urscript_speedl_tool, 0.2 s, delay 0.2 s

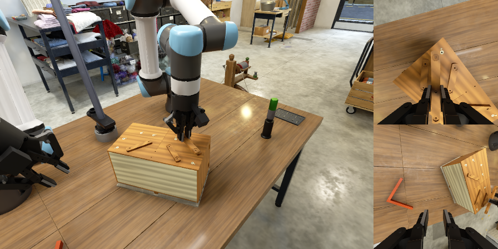R -292 329 309, 28 91 29, 64 -41 66, 29. L -18 386 516, -5 100 5, -84 -2 -54, 15. Camera 619, -1 57 82, 100 3 0

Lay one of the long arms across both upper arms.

speedl(in_tool([0.000, 0.000, 0.000, 0.00, 0.00, 0.00]), a=5) # right
rq_move(169) # right
speedl(in_tool([0.006, 0.003, 0.055, 0.03, 0.05, 0.09]), a=5) # left
rq_move(255) # left
